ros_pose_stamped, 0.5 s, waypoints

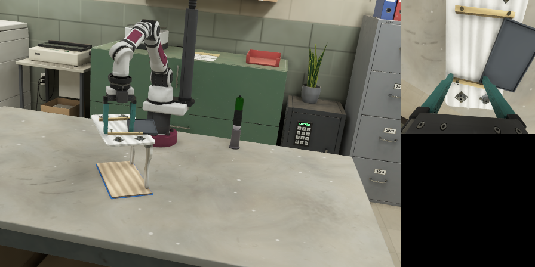R 495 0 206, 0 0 -100, -55 84 0, 71. Camera 1778 473 669, -94 -15 -32, -19 98 9
pose: {position: {x: 0.4946, y: -0.0002, z: 0.2064}, orientation: {x: -0.287, y: 0.958, z: -0.002, w: 0.000}}
gripper: {position: 0.0714}

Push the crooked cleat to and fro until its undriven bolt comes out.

pose: {position: {x: 0.4940, y: 0.0002, z: 0.2064}, orientation: {x: -0.292, y: 0.956, z: -0.002, w: 0.000}}
gripper: {position: 0.0600}
